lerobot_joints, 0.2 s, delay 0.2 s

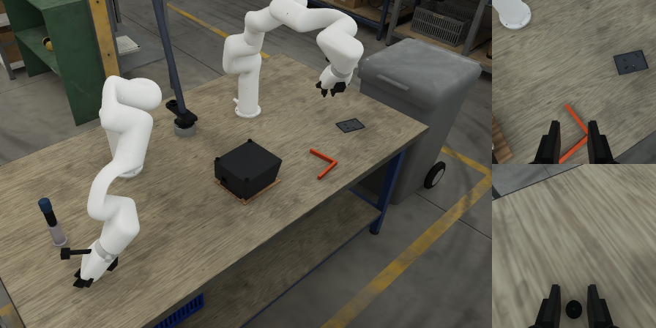R joints 7 43 -42 111 -20 38 109, 465 -707 37, -32 -56 -77, -87 50 0, 26. L joints 24 23 -23 72 -6 113 149, 522 328 330, -42 26 -87, 51 86 1, 26. Camera 1377 -847 1172, -57 50 -65, 66 75 1
{"right_j1.pos": 7.1, "right_j2.pos": 43.4, "right_j3.pos": -42.5, "right_j4.pos": 110.8, "right_j5.pos": -19.9, "right_j6.pos": 38.4, "right_j7.pos": 109.0, "right_grip.pos": 29, "left_j1.pos": 24.4, "left_j2.pos": 23.1, "left_j3.pos": -23.3, "left_j4.pos": 71.8, "left_j5.pos": -6.5, "left_j6.pos": 112.7, "left_j7.pos": 148.8, "left_grip.pos": 30}

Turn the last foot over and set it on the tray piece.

{"right_j1.pos": 6.8, "right_j2.pos": 44.5, "right_j3.pos": -42.0, "right_j4.pos": 110.6, "right_j5.pos": -19.6, "right_j6.pos": 37.6, "right_j7.pos": 109.4, "right_grip.pos": 29, "left_j1.pos": 24.3, "left_j2.pos": 23.0, "left_j3.pos": -23.3, "left_j4.pos": 71.9, "left_j5.pos": -6.4, "left_j6.pos": 112.6, "left_j7.pos": 148.8, "left_grip.pos": 30}
